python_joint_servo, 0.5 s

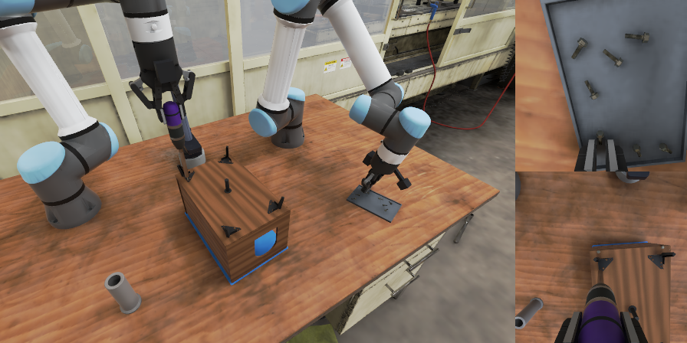R joints 35 -15 99 85 90 34, 295 -87 1131, 0 1 -100, -2 100 1, 34. L joints -22 13 126 126 92 169, 480 452 791, -21 -4 -98, 17 -99 0, 8. Camera 861 -183 1394, -67 38 -64, 50 87 -2
right.servo_j([0.616, -0.255, 1.733, 1.479, 1.564, 0.595])
right.gripper.move(0.034)
left.servo_j([-0.376, 0.220, 2.191, 2.205, 1.614, 2.943])
left.gripper.move(0.008)

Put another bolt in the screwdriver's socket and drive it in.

right.servo_j([0.616, -0.256, 1.749, 1.494, 1.564, 0.595])
right.gripper.move(0.024)
left.servo_j([-0.376, 0.224, 2.194, 2.214, 1.613, 2.943])
left.gripper.move(0.009)
